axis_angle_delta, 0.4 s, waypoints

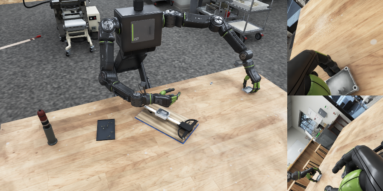R 539 23 140, -34 94 0, 94 34 0, 16, tips 15 25 125, 15 69 125, 7 43 74, -10 40 66, -21 39 60. L 546 581 15, 0 0 -100, -99 -16 0, 48, tips 15 -13 124, 24 -75 126, 6 -77 125, -10 -40 66, -22 -39 60. Base. Camera 1403 -526 907, -73 30 -62, 38 93 1

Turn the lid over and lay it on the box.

right position: 0.0 0.0 0.0; thumb: 0.0 0.0 0.0; index: 0.0 0.0 0.0; middle: 0.0 0.0 0.0; ring: 0.0 0.0 0.0; little: 0.0 0.0 0.0
left position: -0.1 0.1 2.7; rotation: 0.20 0.97 -0.13 0.2; gripper: 3.0; thumb: 0.1 -1.2 -0.1; index: -0.1 0.7 -0.1; middle: 0.0 0.5 -0.1; ring: 0.0 0.0 -0.5; little: 0.2 0.0 -0.5
base: 0.0 0.0 0.0
